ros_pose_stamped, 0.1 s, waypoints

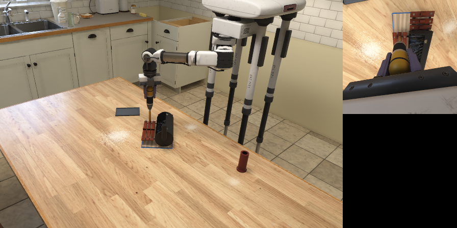R 714 -83 208, 0 0 -100, -86 51 0, 36. Base. Camera 1571 998 891, -60 -63 -50, -74 67 4
pose: {position: {x: 0.7144, y: -0.0831, z: 0.2079}, orientation: {x: 0.492, y: -0.870, z: 0.000, w: 0.000}}
gripper: {position: 0.0358}
base: {forward: 0.0000, left: 0.0000, turn_left: 0.000}

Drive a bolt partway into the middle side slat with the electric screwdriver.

pose: {position: {x: 0.7144, y: -0.0823, z: 0.2098}, orientation: {x: 0.495, y: -0.869, z: -0.003, w: -0.001}}
gripper: {position: 0.0000}
base: {forward: 0.0000, left: 0.0006, turn_left: 0.000}
